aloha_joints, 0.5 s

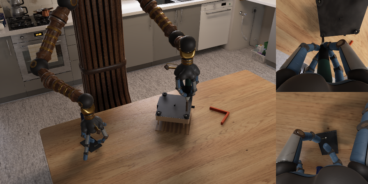R joints 64 45 -96 86 48 -79 158, 650 -330 786, 5 7 -100, -65 -75 -8, 19, tips 0 -19 163, 146 0 158, 0 19 163, -146 0 158. L joints 19 53 -47 75 36 -112 28, 806 165 1051, 1 3 -100, -100 2 -1, 22, tips 0 21 177, 13 -8 176, -13 -21 177, -26 12 177. Torso joints 487. Base. Camera 1850 -609 1832, -78 36 -51, 44 90 -4
[0.333, 0.917, -0.815, 1.309, 0.634, -1.953, 0.495, 0.11, 0.000, 0.021, 0.177, 0.013, -0.008, 0.176, -0.013, -0.021, 0.177, -0.026, 0.012, 0.177, 1.119, 0.793, -1.667, 1.504, 0.831, -1.375, 2.749, 0.09, 0.000, -0.019, 0.163, 0.146, 0.000, 0.158, 0.000, 0.019, 0.163, -0.146, 0.000, 0.158, 0.487, 0.000, 0.000, 0.000]

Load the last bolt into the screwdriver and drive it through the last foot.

[0.331, 0.919, -0.815, 1.308, 0.635, -1.954, 0.495, 0.04, 0.001, -0.001, 0.164, -0.015, -0.002, 0.155, -0.004, 0.014, 0.153, 0.006, 0.002, 0.158, 1.123, 0.764, -1.675, 1.457, 0.817, -1.320, 2.692, 0.10, 0.000, -0.019, 0.163, 0.146, 0.000, 0.158, 0.000, 0.019, 0.163, -0.146, 0.000, 0.158, 0.487, 0.000, 0.000, 0.000]
